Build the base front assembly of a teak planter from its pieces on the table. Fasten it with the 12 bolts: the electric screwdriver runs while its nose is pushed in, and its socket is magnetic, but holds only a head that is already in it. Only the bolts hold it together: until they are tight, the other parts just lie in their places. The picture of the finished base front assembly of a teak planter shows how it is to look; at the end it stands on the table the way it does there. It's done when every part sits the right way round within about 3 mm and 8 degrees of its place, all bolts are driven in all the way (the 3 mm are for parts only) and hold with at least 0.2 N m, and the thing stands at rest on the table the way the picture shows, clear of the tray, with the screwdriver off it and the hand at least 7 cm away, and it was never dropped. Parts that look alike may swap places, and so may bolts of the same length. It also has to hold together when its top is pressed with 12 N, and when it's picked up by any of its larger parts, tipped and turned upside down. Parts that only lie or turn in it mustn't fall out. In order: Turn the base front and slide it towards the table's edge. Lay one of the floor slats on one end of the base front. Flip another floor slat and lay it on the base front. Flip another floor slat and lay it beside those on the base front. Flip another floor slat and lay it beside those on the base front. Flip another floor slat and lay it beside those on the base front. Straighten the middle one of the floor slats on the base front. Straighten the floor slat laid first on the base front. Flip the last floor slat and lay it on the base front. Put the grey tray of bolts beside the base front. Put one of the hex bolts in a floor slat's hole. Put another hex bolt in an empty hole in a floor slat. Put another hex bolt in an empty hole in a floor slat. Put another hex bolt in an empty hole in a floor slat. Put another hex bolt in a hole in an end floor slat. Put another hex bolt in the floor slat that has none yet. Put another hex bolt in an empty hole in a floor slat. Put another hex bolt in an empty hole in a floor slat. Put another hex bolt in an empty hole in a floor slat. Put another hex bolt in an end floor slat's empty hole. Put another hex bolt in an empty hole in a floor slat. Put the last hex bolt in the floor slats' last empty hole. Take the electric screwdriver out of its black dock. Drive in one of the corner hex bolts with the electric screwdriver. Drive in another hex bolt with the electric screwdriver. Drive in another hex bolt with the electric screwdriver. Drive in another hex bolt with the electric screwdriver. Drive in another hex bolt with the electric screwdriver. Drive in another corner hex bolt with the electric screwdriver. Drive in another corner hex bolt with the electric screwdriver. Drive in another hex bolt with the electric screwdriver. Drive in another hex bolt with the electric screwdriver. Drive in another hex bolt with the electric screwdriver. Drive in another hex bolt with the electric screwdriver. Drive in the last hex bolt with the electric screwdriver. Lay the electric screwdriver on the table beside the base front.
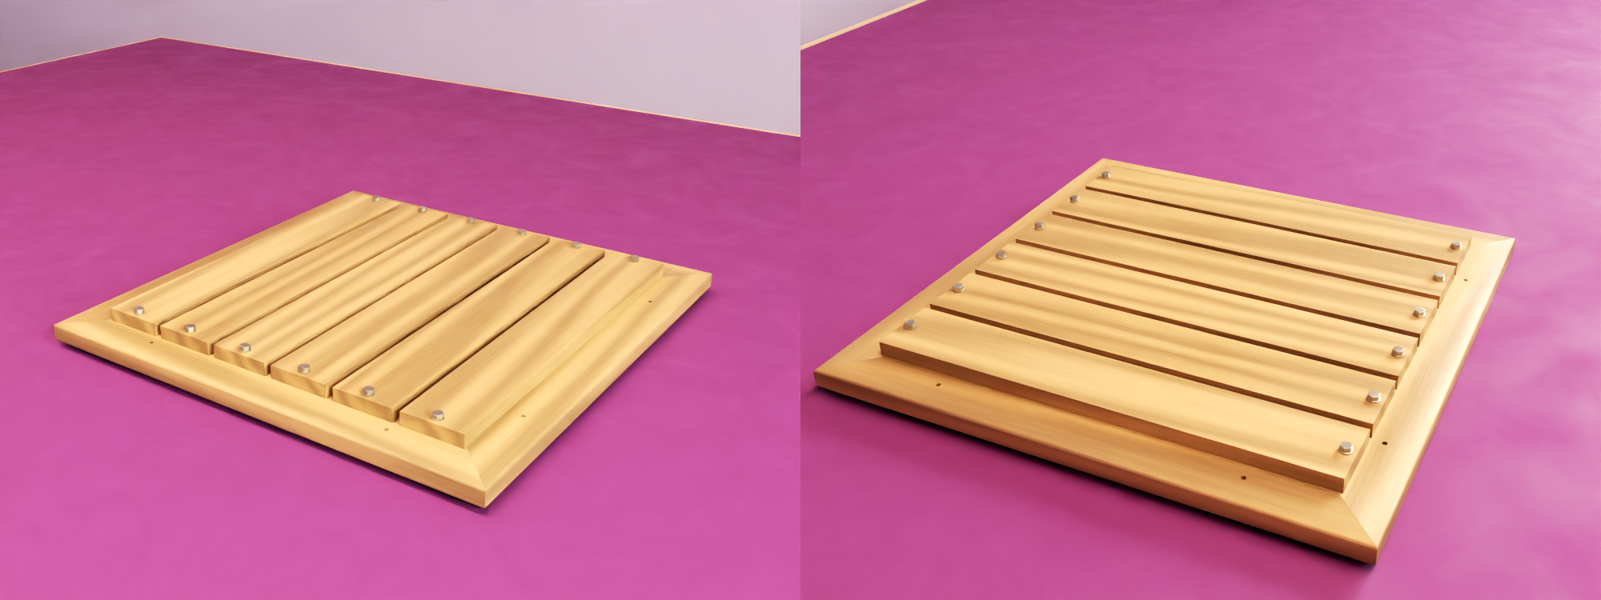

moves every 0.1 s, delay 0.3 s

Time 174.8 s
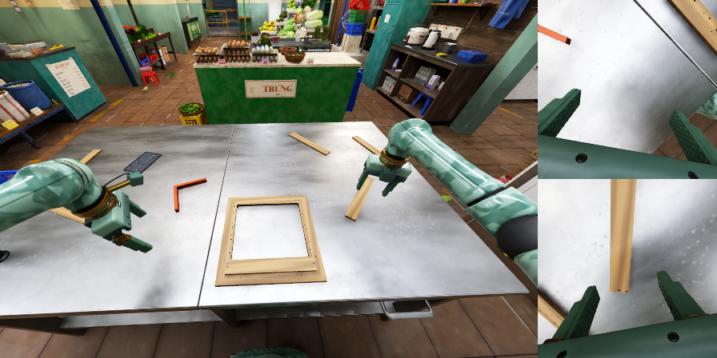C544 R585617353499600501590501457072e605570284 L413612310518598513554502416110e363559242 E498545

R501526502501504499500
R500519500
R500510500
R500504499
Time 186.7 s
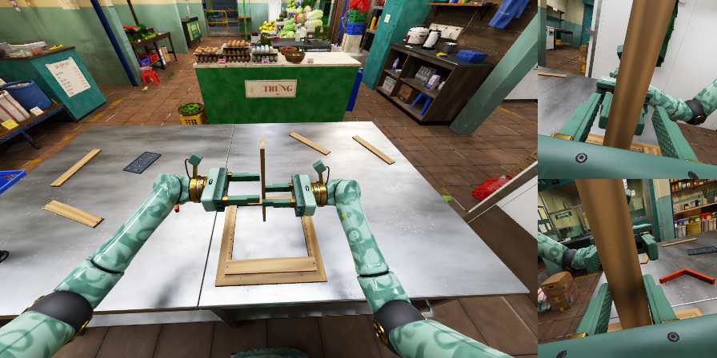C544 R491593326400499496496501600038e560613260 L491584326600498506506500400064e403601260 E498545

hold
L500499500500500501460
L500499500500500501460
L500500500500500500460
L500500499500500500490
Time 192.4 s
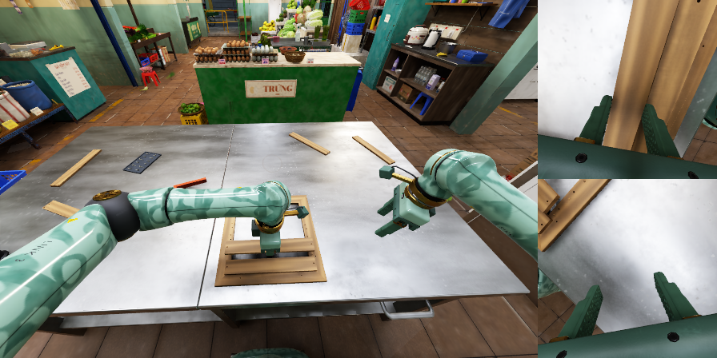C544 R573611317480598510547500588064e623575253 L497632309501600503504503400038e426573293 E498545

hold
hold
hold
R500499500500500499500
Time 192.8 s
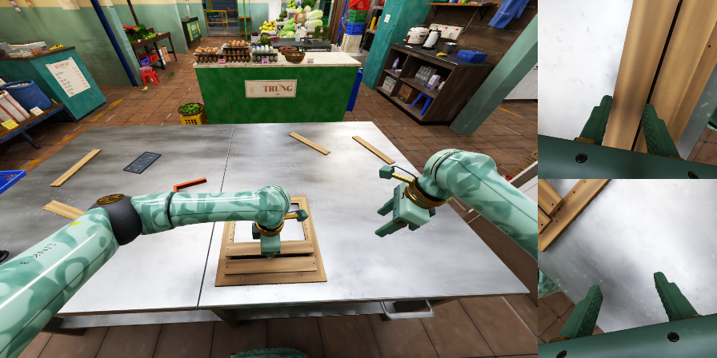C544 R573611317480597510547500588064e623575253 L497634309501600503504503400038e426573293 E498545

hold
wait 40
L500501499499500500500
L501502499498500500500
L501502499497500500500
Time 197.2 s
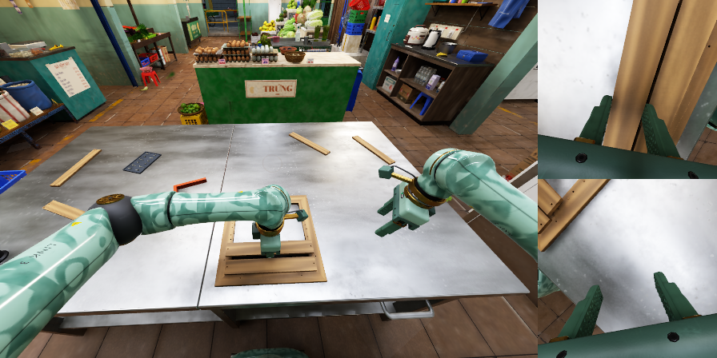C544 R573611317481598510547500588064e623575253 L497634309501600503504503400038e426573293 E498545

L500503499497500500500
L499504499497500499500
L499504499
L499503499499499500500
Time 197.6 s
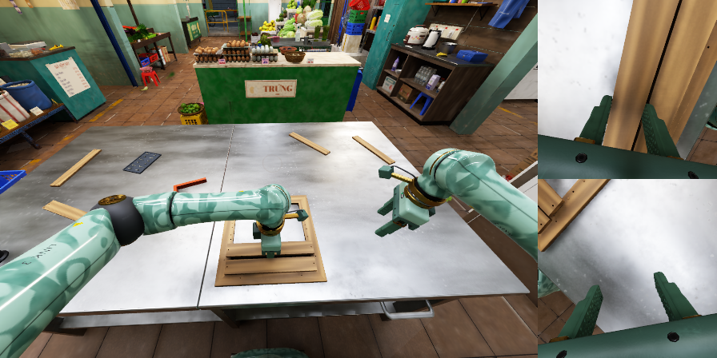C544 R573611317481598510547500588064e623575253 L498635308501600499504499400038e426574293 E498545

L500502500
hold
hold
hold
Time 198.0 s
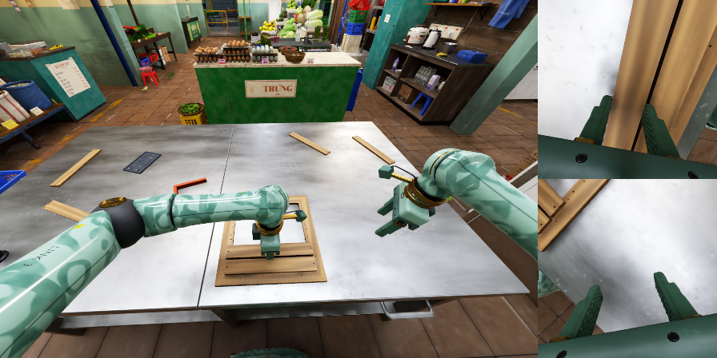C544 R573611317481598510547500588064e623575253 L497637308502600497505497400038e426575292 E498545

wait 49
L500500500500500500514
L500500500500500500509
hold
hold
L500499499
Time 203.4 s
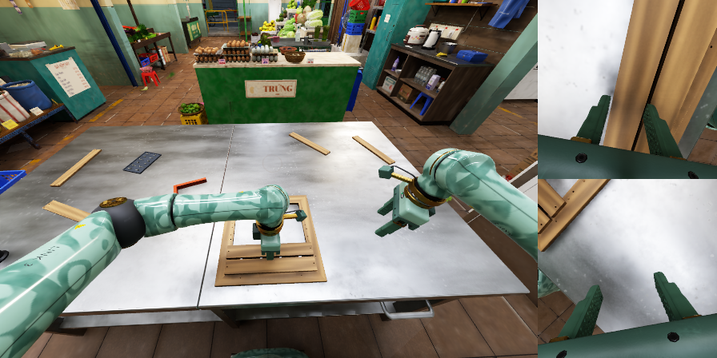C544 R573611317481598510547500588064e623575253 L497637308502600497505497400052e426575292 E498545

L500494499
L500488499
L498479499
L492475499501499500525
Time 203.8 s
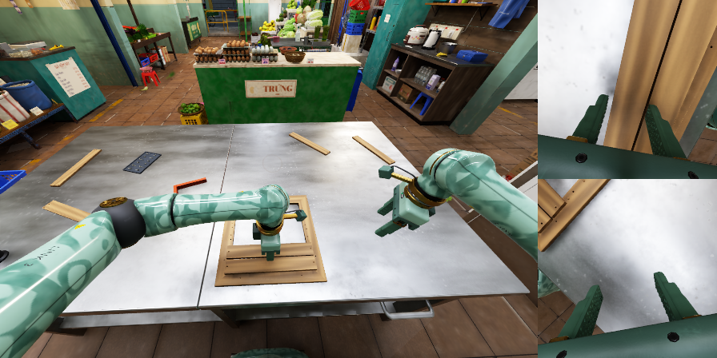C544 R573611317481598510547500588064e623575253 L498636308502600497505497400047e426574293 E498545

L480476500501497499500
L468482500501495498500
L458487500501493498500
L452491499502491498500e450496483
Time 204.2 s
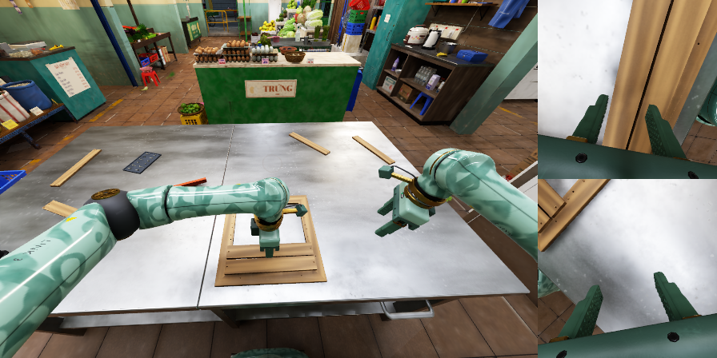C544 R573611317481598510547500588064e623575253 L495628308502600498506498400061e421568294 E498545

L450493500502491497500
L450494500502491497500
L453493500501491498500
L455492500501492498500
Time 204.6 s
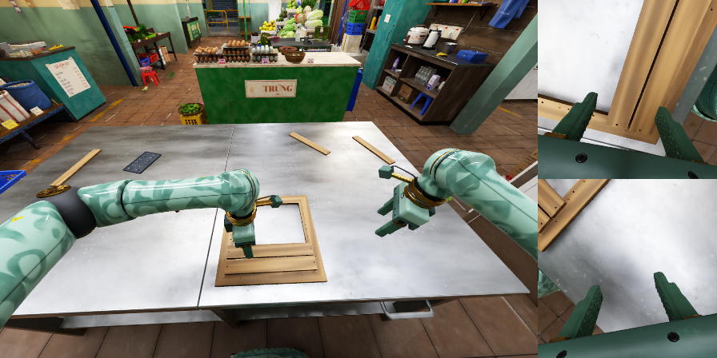C544 R573611317481598510547500588064e623575253 L477622308506600501517500401072e401566288 E498545

L452492500502492497500
L450492500502491497500
L449492501501491497500
L450493501501491497500
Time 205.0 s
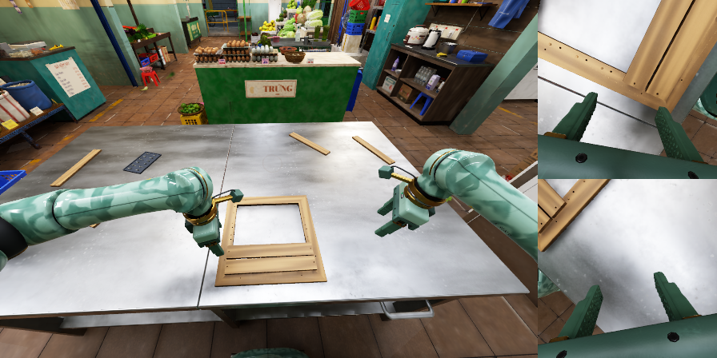C544 R573611317481598510547500588064e623575253 L457619308510599505529502404072e382563275 E498545

L450492502502491497500
L451492501502491497500
L454493500501492497500
L459494500501493497500
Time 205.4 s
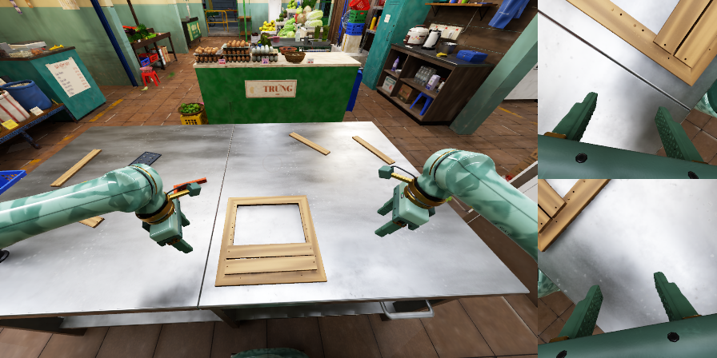C544 R573611317481598510547500588064e623575253 L435616308514599509542503409072e368557257 E498545

L469495502501494498500
L479496502500496498500
L489497501
L497499500
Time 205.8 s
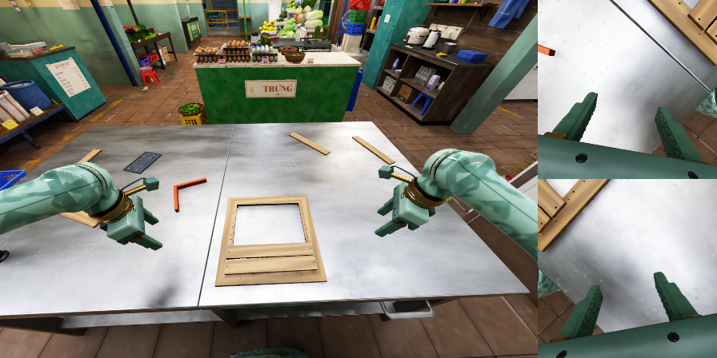C544 R573611317481598510547500588064e623575253 L417613309517598513552502414072e362551244 E498545

hold
hold
hold
hold
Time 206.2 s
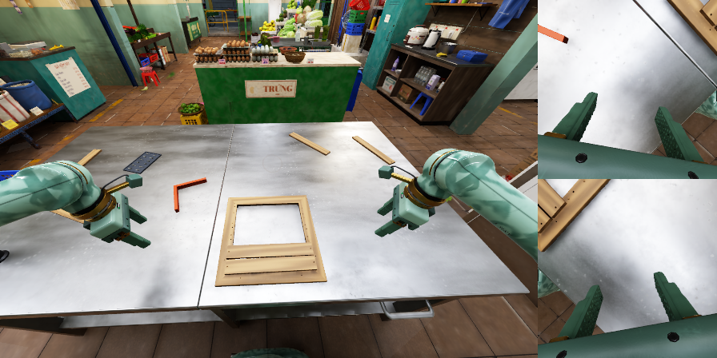C544 R573611317481598510547500588064e623575253 L413612309518597513554501416072e361551242 E498545

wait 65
E513496
E538488
E573478
E605468
E629460
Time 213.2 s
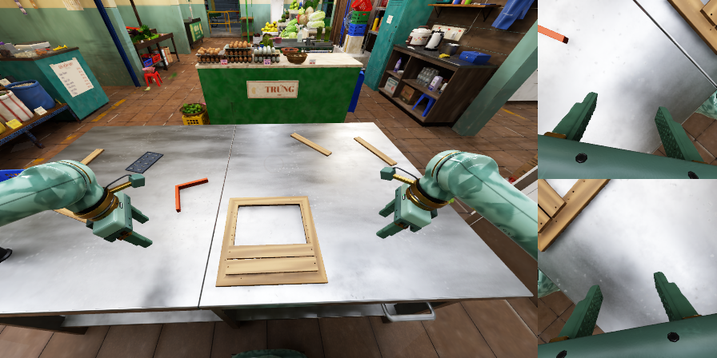C543 R578611313482598511551500586064e624575247 L417613313519597512549501413072e362551249 E501544

E638457
E634458
E615464
E584474
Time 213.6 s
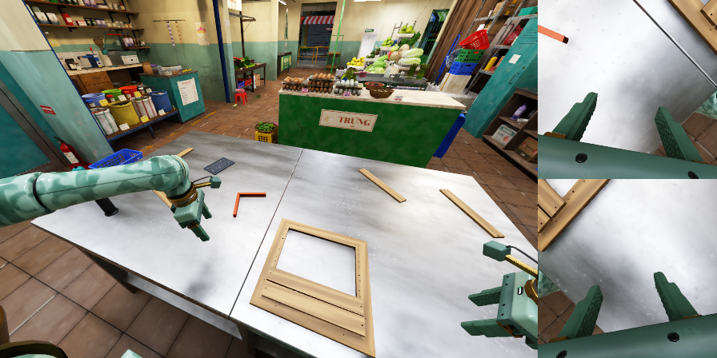C535 R609615263489598519586500552064e618579183 L467616339522597502502501400072e388554309 E529535

hold
hold
hold
hold
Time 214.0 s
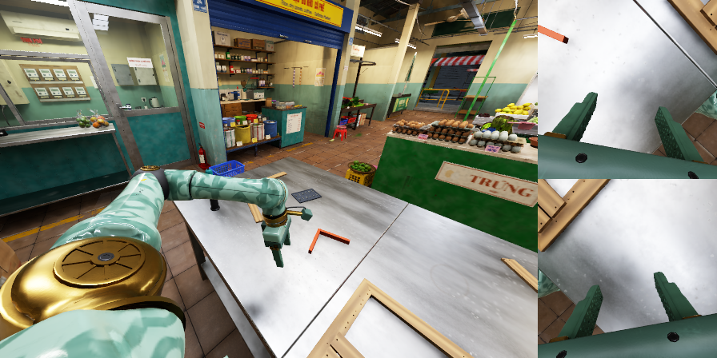C528 R614618217497598521599500514064e592582139 L513619342521597493464501407072e429557344 E551528

hold
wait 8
L499500502501498500500
L498501508501493501500
L495501516501487502500
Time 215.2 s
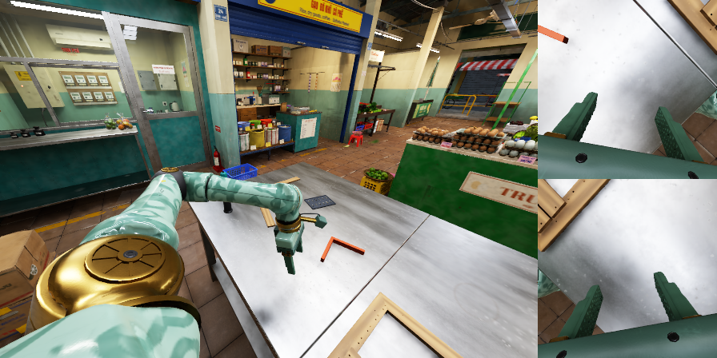C527 R614618211498598521600500510064e588582134 L518619341521597492459501409072e434558347 E554527

L492501527501480503500
L489501535502475504500
L488501540502470504500
L488501541503468504500
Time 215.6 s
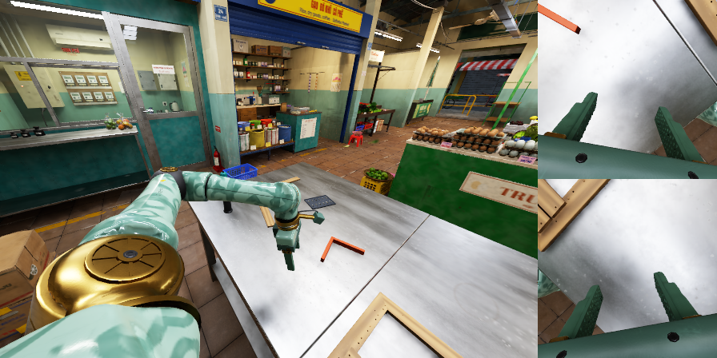C527 R614618211498598521600500510064e588582135 L516620348519598497476502403072e433557346 E554527

L488502540503469503500
L489503539504470502500
L487504540504469502500
L487503541505469501500
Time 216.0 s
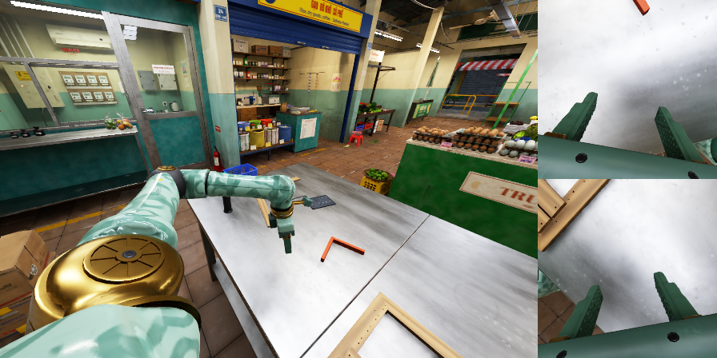C527 R614618211498598521600500510064e588582134 L510621365513599507521505402072e433557346 E554527

L487503540505470500500
L488502540506470499500
L489501541507469498500
L489500541507469497500
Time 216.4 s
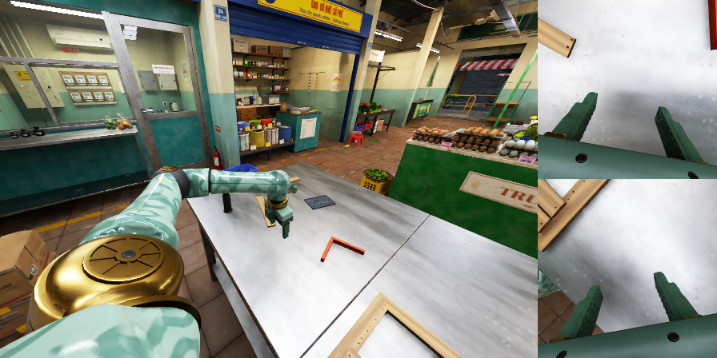C527 R614618211498598521600500510064e588582134 L505622380506598516557510418072e434557347 E554527

L488501540507470497500
L488502539508471496500
L488501539509471495500
L487501540509470495500
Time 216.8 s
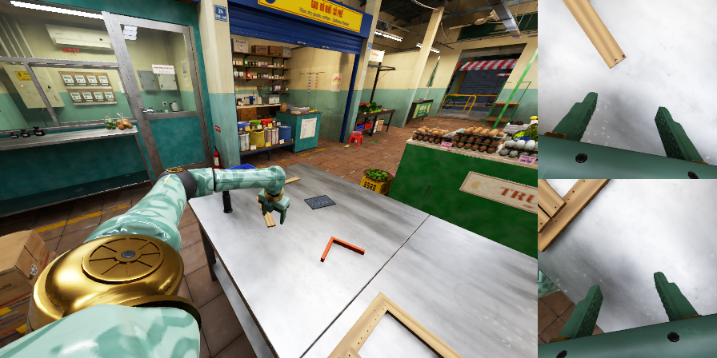C527 R614618211498598521600500510064e588582134 L498623400498596527590514458072e438559348 E554527

L488501539509471494500
L489503535509474494500
L491509530508477495500
L493516523507483496500
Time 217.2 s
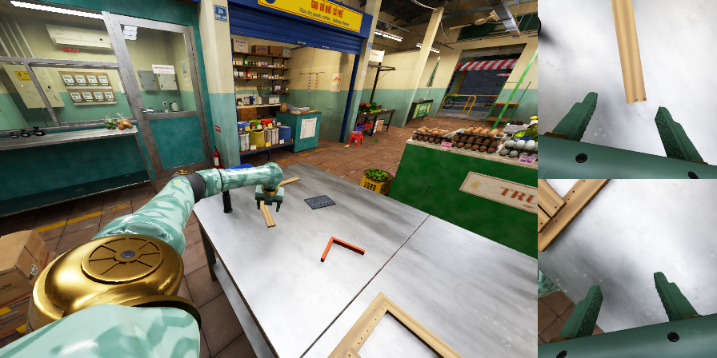C527 R614618211498598521600500510064e588582134 L492624416491593536600509502072e444561349 E554527

L497522513504491498500e514507500
L499523505502497499500
L500518501
L499512499
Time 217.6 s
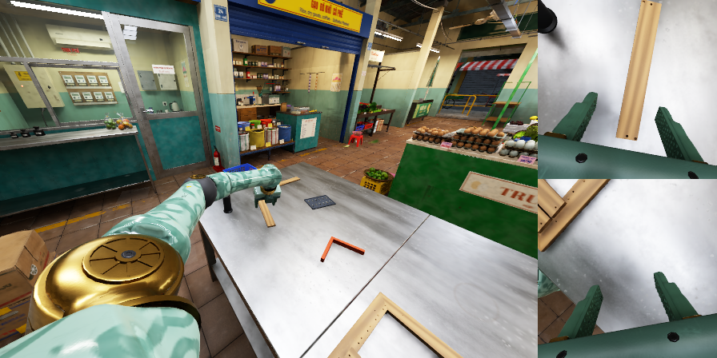C527 R614618211498598521600500510064e588582134 L489630425486590540596502528072e451565349 E554527

hold
hold
hold
hold
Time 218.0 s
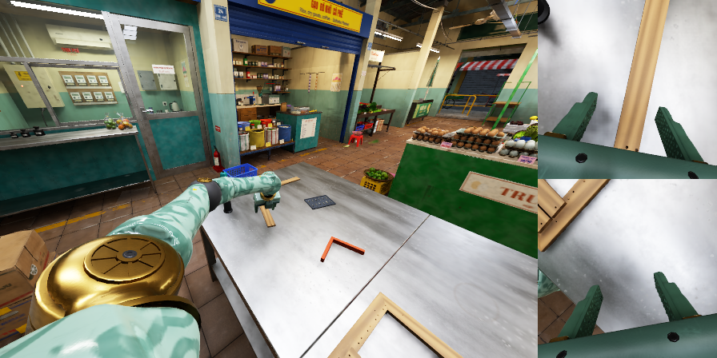C527 R614618211498598521600500510064e588582134 L489636426486590541596502528072e453566349 E554527

hold
L500500500
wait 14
L501501500500500500490
L502504501
L505508501
L507512502
L508515502
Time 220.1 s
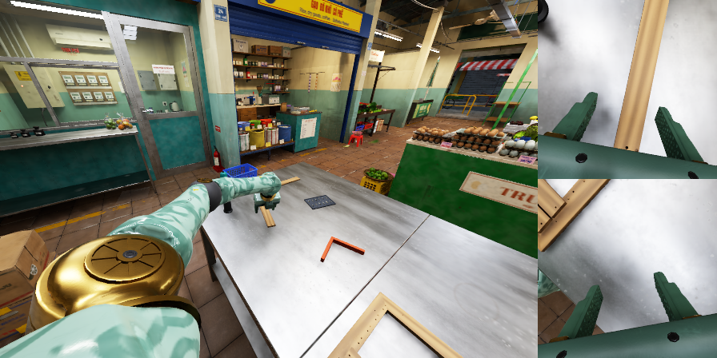C527 R614618211498598521600500510064e588582134 L489637426487590541596502528062e454567349 E554527

L507517502
L504516501
L501513501
L499509501
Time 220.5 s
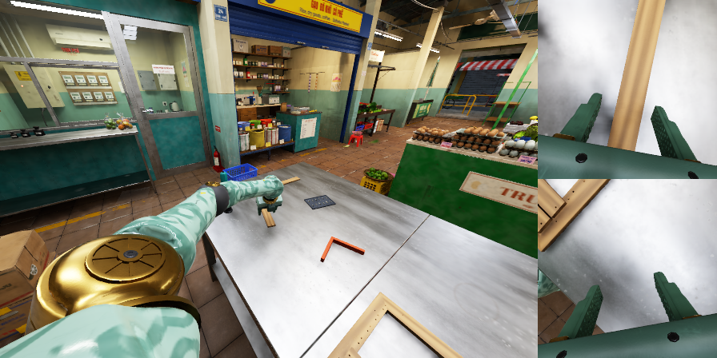C527 R614618211498598521600500510064e588582134 L492642427486590541596502528062e461571348 E554527

L499506501
L499504501
hold
hold
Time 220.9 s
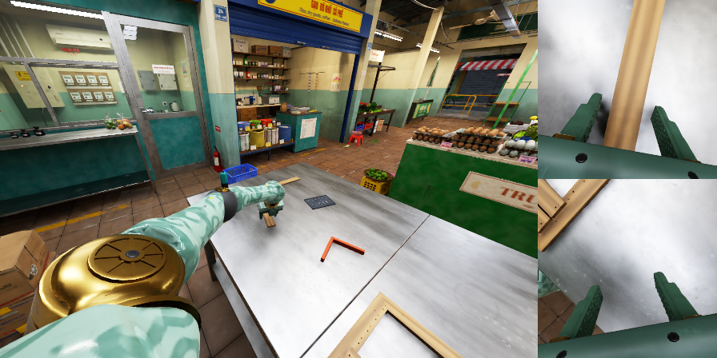C527 R614618211498598521600500510064e588582134 L493648427486590541596502528062e464573347 E554527

hold
hold
L499501500500500500460
L499501500500500500460
L499501500500500500460
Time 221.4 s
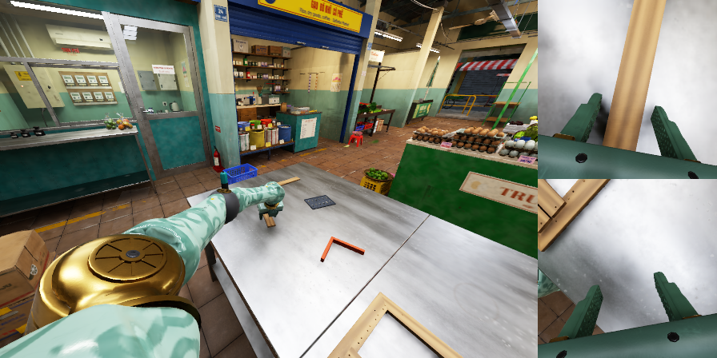C527 R614618211498598521600500510064e588582135 L493648428487590541596502528062e465574347 E554527

L500501500500500500490
L500501500500500500490
L500501500500500500490
hold
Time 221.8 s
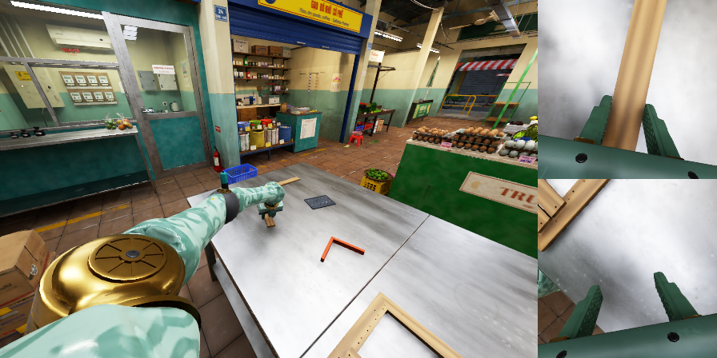C527 R614618211498598521600500510064e588582135 L493648427486590541596502528038e465574347 E554527

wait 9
E492502
E470509
E438519
E404530
E377538
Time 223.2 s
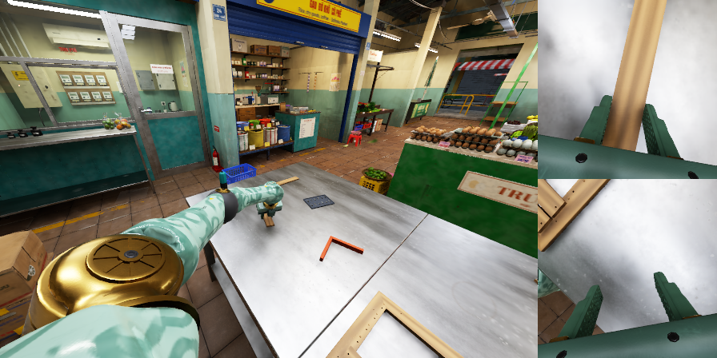C527 R614618215497598521599500513064e591582138 L486648427485590541595502531038e461573346 E552528

E363543
E363543
E378538
E406529
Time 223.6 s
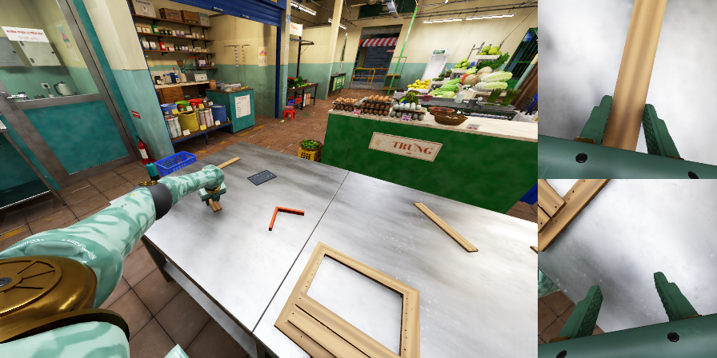C536 R606614270488598518583500556064e620579190 L397644402468590530571502571038e411570318 E526536

E442518
hold
hold
hold
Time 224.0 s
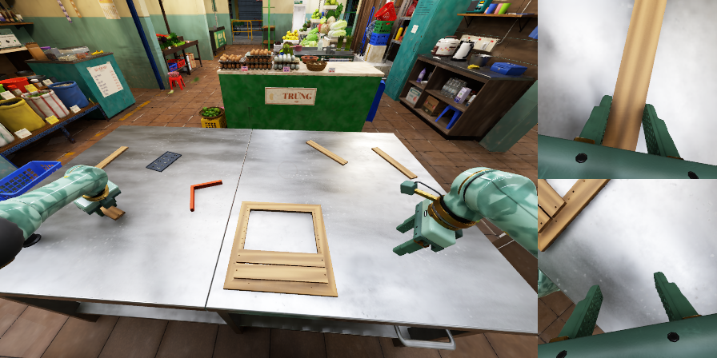C543 R579611312482598511552500585064e625575245 L333641346459590514535502593038e381567275 E501544

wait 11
R499500500 L500499500
R498500500500499501500 L501493500
R496499500500499503500 L501485500
R493498500500499504500 L501476499
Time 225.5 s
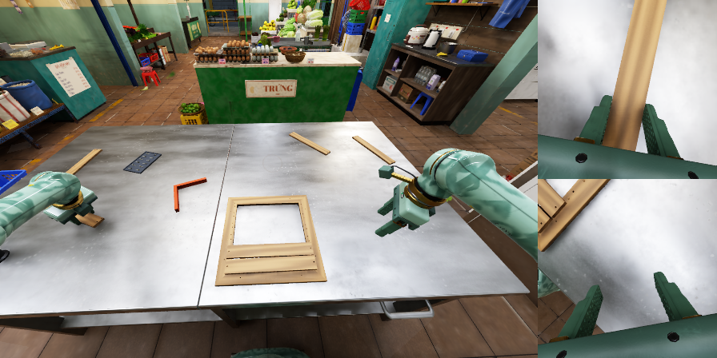C544 R573611317481598510547500588064e623575253 L326641336458590511530502596038e378566268 E498545

R490497500501498506500 L501468499
R487496501501497507500 L500459499
R485494502501497509500e494509501 L501454500500501500500
R482493503501497510500 L505454499500503499500
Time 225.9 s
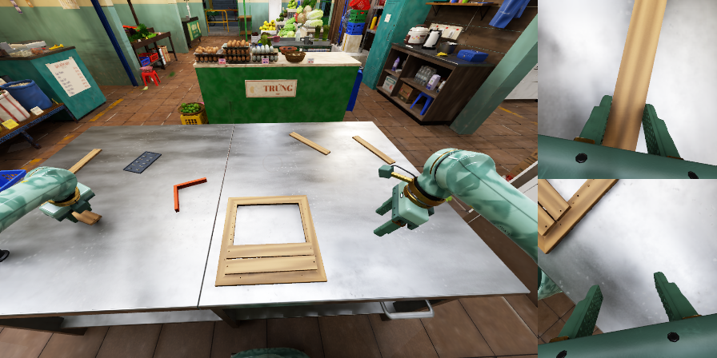C544 R571610317477597510545502589064e623576253 L327634336458590511530502595038e374562264 E498545

R479493502501496512500 L513459499499507496500
R478491502501496512500 L525472499499513492500
R478490502501496513500 L537485499498518489500
R475489503502495515500e488515503 L547493497498523486500e492492486
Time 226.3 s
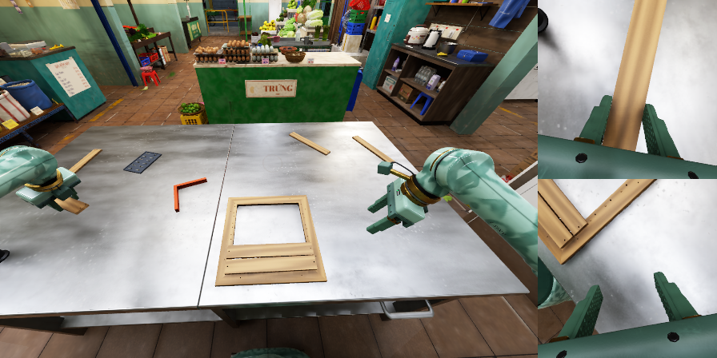C544 R565609318465593510542506591064e621579254 L328618336459590512532501595038e370556260 E498545

R474489503502495515500 L552496496498526485500
R476490502502496514500 L555494496498527484500
R479490502502496513500 L555494497498526484500
R479491503502496513500 L553495496500525484500
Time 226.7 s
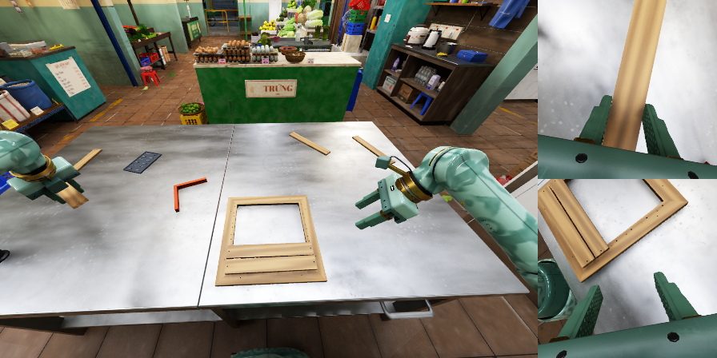C544 R554604320445583508532512594064e616585256 L345610336479596520558496581038e365552253 E498545

R478490504502496513500 L551496496502525485500
R478490504503497512500e483516504 L551494497506525485500
R478489503503497512500 L552493498508525485500
R478490502502497513500 L552494498510524485500
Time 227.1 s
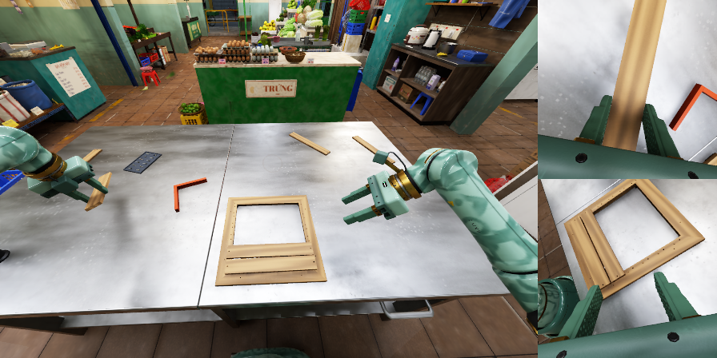C544 R544600321430571506524516596064e611590257 L367608335508597521581481555038e364552251 E498545

R479490503502497513500 L552494498510523485500
R479490502503497513500 L552494498510524485500
R479490502503497513500 L554494497512524485500
R481490502503498513500 L554493495514523485500
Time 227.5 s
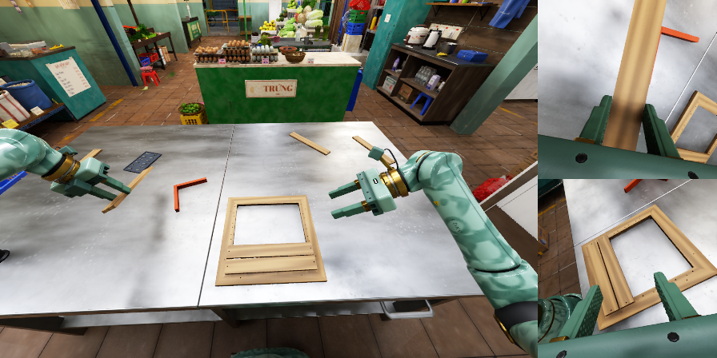C544 R535596322418556504516516597064e604596259 L389606335536590525589459521038e364554249 E498545

R482488502503498513500e479514502 L553492494516521485500
R481487502503498513500 L551493495517519485500e503512500
R480488503503497513500 L549493496519517485500
R479489503503498512500 L549491497520516484500
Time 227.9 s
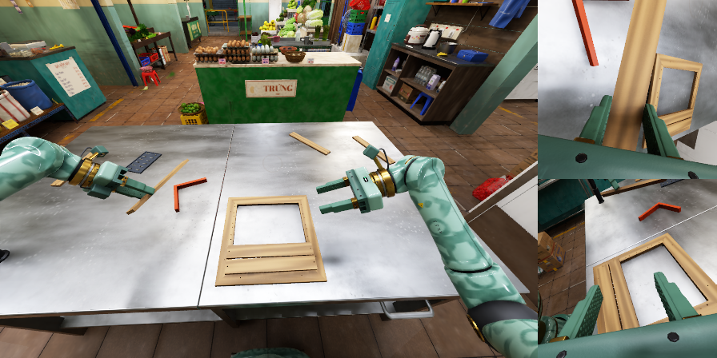C544 R527592323408540503509515598064e596602259 L411604334561576523579441482038e366559250 E498545

R478490502503498513500 L549491496520516484500
R477489502503498515500 L549490496521516484500
R477489503504498515500 L548490495522515484500
R479489503504499514500 L547491494521512484500
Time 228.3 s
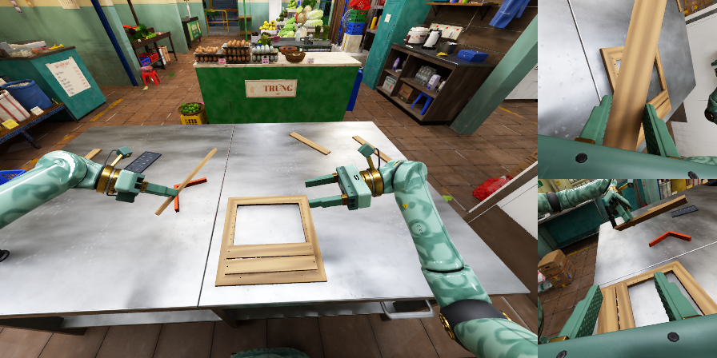C544 R518586324402522501503512599064e586606260 L432600333581554523557437447038e368567251 E498545

R481489502503499513500e471508500 L547491494521509485500
R482489502503499512500 L548491494523507484500
R483490502503499511500 L548490494525505483500
R486491502502499510500 L548489494525504483500e542544499
